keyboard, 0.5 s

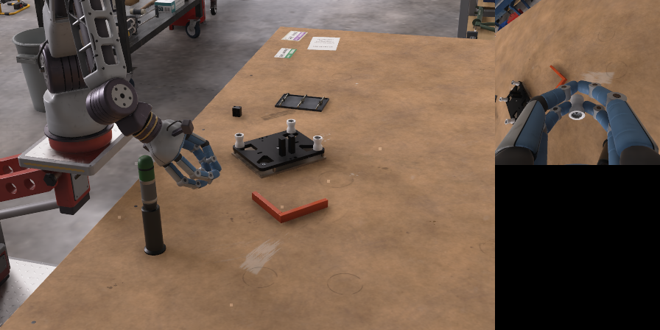R -107 730 1366, 68 71 15, -24 42 -88, 0, tips 18 -5 146, 18 6 146, -18 14 146, -18 -16 146. Base. Camera 928, -2 46 89, 100 4 0

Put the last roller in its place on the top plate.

> d54 r11 w98 i7 e1 j15
